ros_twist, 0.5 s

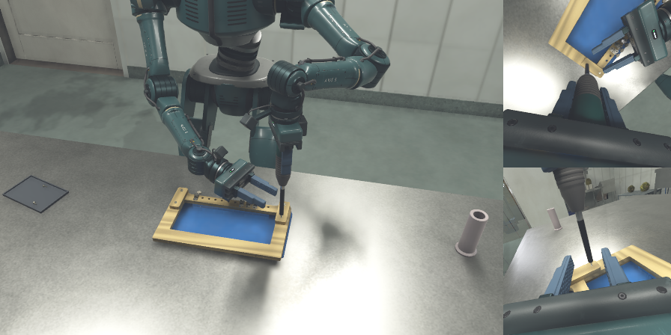R 504 229 79, 35 93 -13, 94 -35 0, 44. L 522 269 200, -1 0 -100, -91 -41 1, 35. Base. Camera 1361 393 832, -77 -18 -61, -23 97 0

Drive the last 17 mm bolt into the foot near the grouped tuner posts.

right_twist: {linear: {x: 0.000, y: 0.000, z: 0.000}, angular: {x: 0.00, y: 0.00, z: 0.00}}
right_gripper: {position: 0.044}
left_twist: {linear: {x: 0.001, y: 0.000, z: -0.025}, angular: {x: 0.00, y: 0.00, z: 0.00}}
left_gripper: {position: 0.001}
cmd_vel: {linear: {x: 0.000, y: 0.000}, angular: {z: 0.000}}
